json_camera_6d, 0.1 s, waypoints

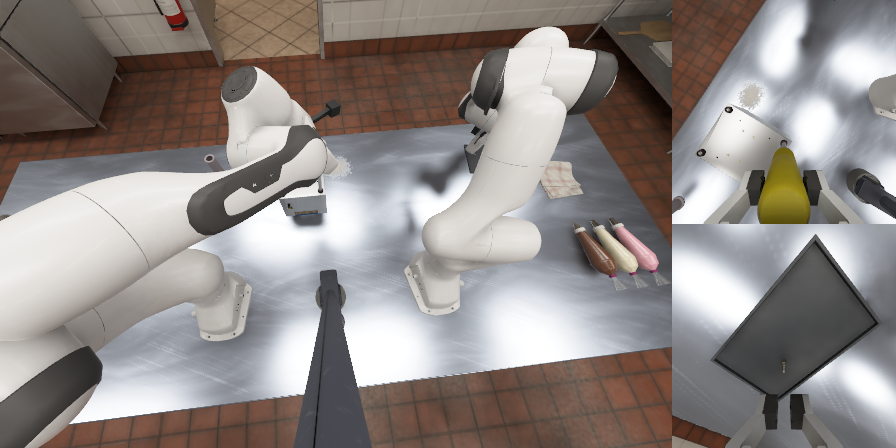R 593 -328 1047, 0 39 92, -74 62 -26, 10. L -48 -196 654, 37 9 92, 60 74 -31, 32. Camera 889, 0 -39 -92
{"right": {"position": [0.593, -0.328, 1.047], "rotation": [0.678, 0.677, -0.287, -0.735, 0.625, -0.262], "gripper": 0.010}, "left": {"position": [-0.048, -0.196, 0.654], "rotation": [0.711, -0.667, -0.223, 0.596, 0.739, -0.314], "gripper": 0.032}}

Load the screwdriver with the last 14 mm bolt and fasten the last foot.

{"right": {"position": [0.592, -0.328, 1.047], "rotation": [0.677, 0.676, -0.291, -0.736, 0.623, -0.266], "gripper": 0.010}, "left": {"position": [-0.047, -0.195, 0.653], "rotation": [0.714, -0.664, -0.223, 0.595, 0.743, -0.307], "gripper": 0.000}}
